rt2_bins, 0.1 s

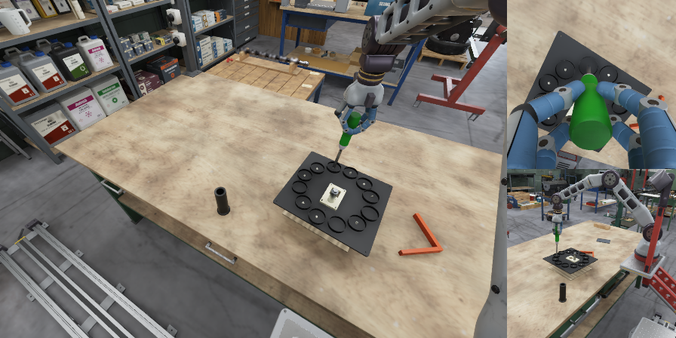R 863 234 278, 3 -3 -100, 46 -89 4, 11, tips 21 -14 144, 18 13 144, -18 4 141, -18 -5 142. Base. Head 30 48. Camera 247 229 684, 58 33 -74, 50 -87 0

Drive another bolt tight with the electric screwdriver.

0 128 128 128 128 128 128 255 128 128 128 128 128 128 128 128 128 128 128 128 128 128 128 128 128
